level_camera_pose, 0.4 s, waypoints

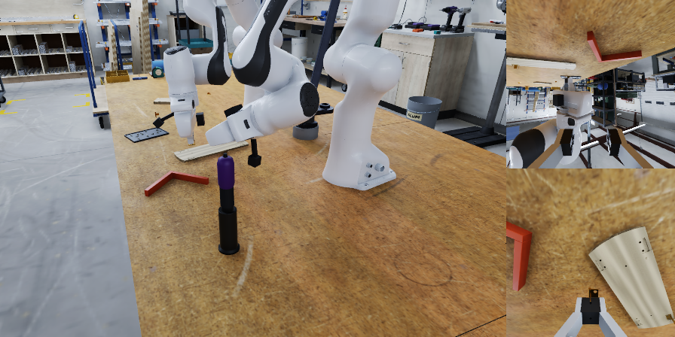R -205 427 1101, 9 99 -6, -6 7 100, 0. L -78 332 900, -70 47 54, -61 -1 -79, 36. Camera 509, 0 44 90, 100 0 0
R449607525509599494494507600000 L481583475430547554439499421036

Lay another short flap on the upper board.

R447614528501600499449501586000
